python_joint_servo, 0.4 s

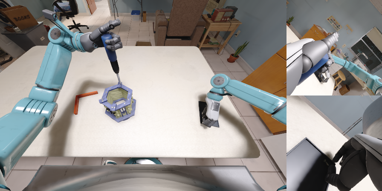R joints 60 58 -68 92 101 -104 -134, 358 -331 11, -6 8 -99, -96 26 8, 2, tips 18 34 107, 18 59 108, 6 43 74. L joints 59 27 -23 87 127 -84 35, 459 91 363, -77 -63 1, -63 77 3, 0, tips 66 -95 80, 21 -45 80, 5 -44 79. Torso joints 242. Base. Head 0 55. Camera 168 0 524, 57 0 -82, 0 -100 0
right.servo_j([1.046, 1.005, -1.187, 1.600, 1.769, -1.816, -2.332])
right.gripper.move(0.002)
right.move_thumb(0.018, 0.034, 0.107)
right.move_index(0.018, 0.059, 0.108)
right.move_middle(0.006, 0.043, 0.074)
left.servo_j([1.029, 0.476, -0.393, 1.514, 2.222, -1.460, 0.606])
left.gripper.move(0.000)
left.move_thumb(0.066, -0.095, 0.080)
left.move_index(0.021, -0.045, 0.080)
left.move_middle(0.005, -0.044, 0.079)
torso.move(0.242)
base.move(0.000, 0.000, 0.000)
head.move(0.002, 0.961)

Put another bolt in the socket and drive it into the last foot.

right.servo_j([1.046, 1.004, -1.187, 1.598, 1.769, -1.817, -2.332])
right.move_thumb(0.017, 0.035, 0.106)
right.move_middle(0.006, 0.043, 0.073)
left.servo_j([1.022, 0.475, -0.394, 1.508, 2.218, -1.465, 0.591])
left.move_thumb(0.064, -0.096, 0.080)
left.move_index(0.022, -0.045, 0.075)
left.move_middle(0.005, -0.044, 0.074)
